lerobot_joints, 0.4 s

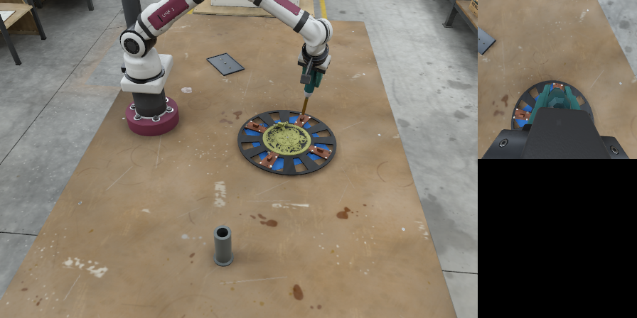R joints 11 45 72 10 80 -115, 506 28 928, 8 49 -87, 93 -34 -11, 28. Camera 385 -996 1563, -7 72 -69, 100 10 0
{"j1.pos": 10.7, "j2.pos": 44.9, "j3.pos": 72.5, "j4.pos": 10.1, "j5.pos": 79.6, "j6.pos": -115.5, "grip.pos": 35}

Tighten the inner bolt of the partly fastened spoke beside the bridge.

{"j1.pos": 5.7, "j2.pos": 42.2, "j3.pos": 73.3, "j4.pos": 0.7, "j5.pos": 77.1, "j6.pos": -118.4, "grip.pos": 0}
